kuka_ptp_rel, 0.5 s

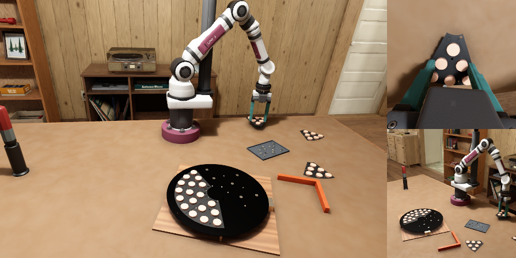R joints -99 39 110 -9 36 106, -58 382 40, 0 1 -100, -28 -96 -1, 56. Camera 951 -117 520, -88 16 -46, 16 99 4

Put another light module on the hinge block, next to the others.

PTP_REL {A1 13.90, A2 -9.59, A3 9.23, A4 0.52, A5 0.49, A6 -16.23}
GRIP(46.4)
